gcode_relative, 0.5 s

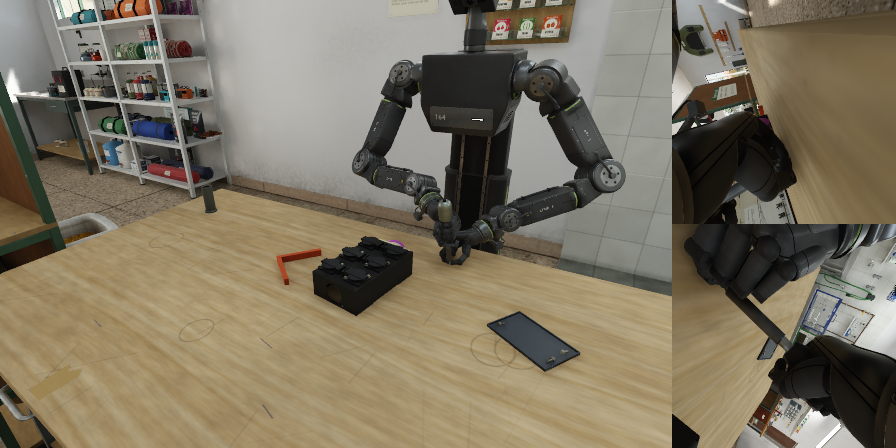R 487 108 103, 89 18 -42, -24 96 -10, 0, tips 30 53 86, 17 30 59, 5 26 62, -7 23 59, -18 23 58. L 407 103 5, 85 1 -53, -1 100 0, 0, tips 15 -34 90, 16 -45 91, 6 -38 53, -8 -36 47, -18 -35 43. Base. Camera 1338 426 577, -72 -55 -42, -59 81 -5

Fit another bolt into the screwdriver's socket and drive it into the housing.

T1 G91 G1 X-1.2 Y-1.0 Z0.2
T2 G91 G1 X0.0 Y0.0 Z0.0 A0.0 B0.0 C0.0 S0.6
